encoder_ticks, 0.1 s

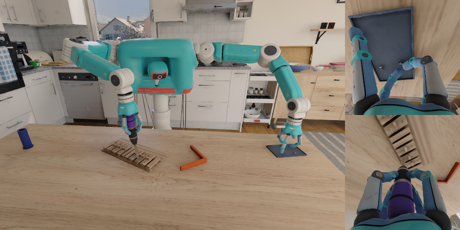R joints 94 26 -93 80 100 -68 -14, 484 -28 174, 2 7 -100, 12 99 7, 29, tips 0 -20 123, 21 0 121, 0 22 122, -22 0 122. L joints 28 90 -74 72 -68 45 -150, 285 692 16, 0 0 -100, -64 -77 0, 6, tips 0 10 111, 92 0 112, 0 -9 110, -93 0 111. Torso joints 476. Base. Camera 1140 234 535, -91 -12 -40, -13 99 -2
3116,2348,987,2953,3185,1279,1892,29,0,-20,123,21,0,121,0,22,122,-22,0,122,2365,3075,1201,2862,1276,2565,338,6,0,10,111,92,0,112,0,-9,110,-93,0,111,476,0,0,2048

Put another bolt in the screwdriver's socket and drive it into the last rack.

3086,2444,991,3082,3125,1374,1931,14,1,-3,114,-9,9,103,6,-10,103,6,9,105,2360,3059,1201,2845,1276,2559,329,9,0,11,111,96,0,108,0,-11,112,-96,0,109,476,0,0,2048
